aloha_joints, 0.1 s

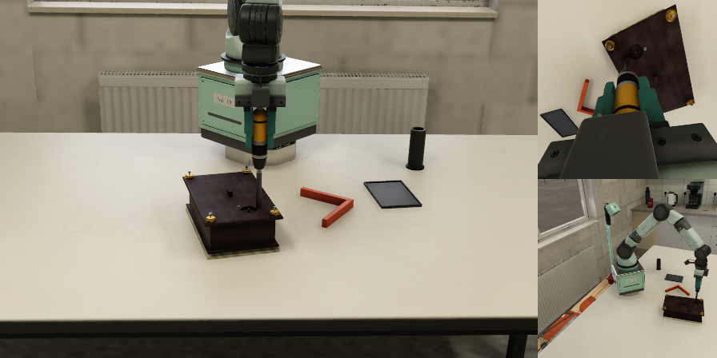R joints 33 39 -17 97 15 46 -11, 361 -391 223, 1 -1 -100, -71 -70 0, 30. Camera 1315 -1418 710, -62 69 -38, 74 68 2
[0.574, 0.673, -0.300, 1.698, 0.261, 0.803, -0.199, 0.32]

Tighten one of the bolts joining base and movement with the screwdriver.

[0.576, 0.683, -0.299, 1.697, 0.262, 0.802, -0.199, 0.00]
